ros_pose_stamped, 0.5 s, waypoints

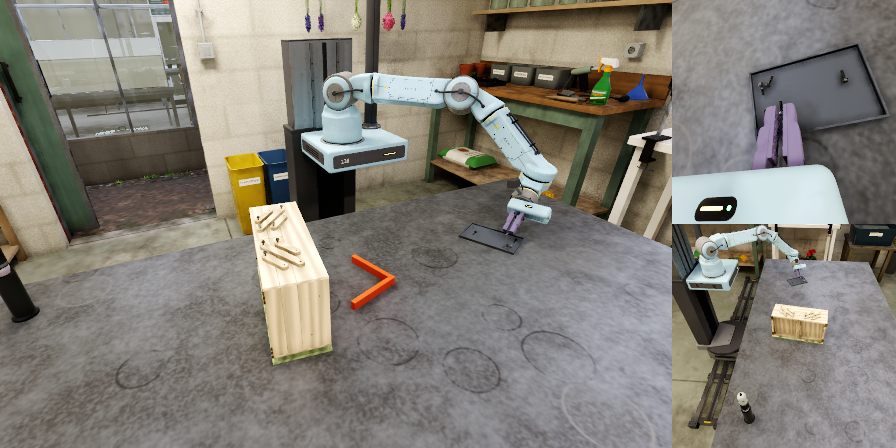R 673 218 31, 32 -77 -55, -92 -39 0, 6. Base. Camera 1268 -557 521, -81 35 -48, 41 91 -2
pose: {position: {x: 0.6731, y: 0.2179, z: 0.0308}, orientation: {x: 0.734, y: -0.488, z: 0.394, w: 0.260}}
gripper: {position: 0.0059}
base: {forward: 0.0000, left: 0.0000, turn_left: 0.000}

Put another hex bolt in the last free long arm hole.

pose: {position: {x: 0.6733, y: 0.2181, z: 0.0736}, orientation: {x: 0.734, y: -0.488, z: 0.394, w: 0.261}}
gripper: {position: 0.0000}
